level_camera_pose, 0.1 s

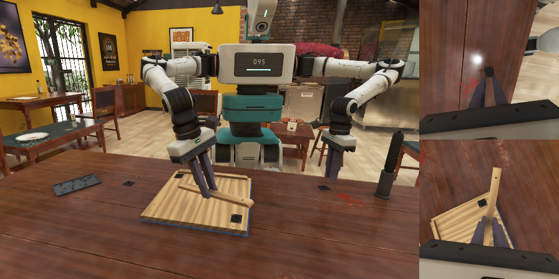R 1 332 559, 30 95 -1, -67 20 -71, 19. L 449 389 761, 0 100 -1, -7 1 100, 20. Base. Camera 440, 0 31 95, 100 -1 0
R500583390530595499433520429019 L612597440500600499493501600020 B500500500

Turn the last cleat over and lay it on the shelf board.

R494587385516599500452507413000 L612597440500600499494501600020
